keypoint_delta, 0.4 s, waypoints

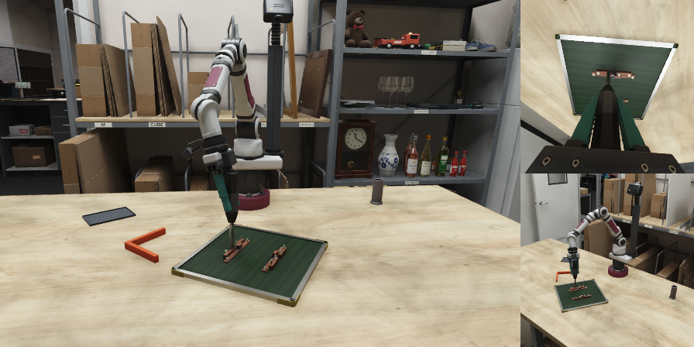R -69 305 847, 27 95 -12, 42 0 91, 33. Camera 1212, 0 25 97, 100 -2 0

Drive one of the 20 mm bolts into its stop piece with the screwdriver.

R501502500511501529485501471
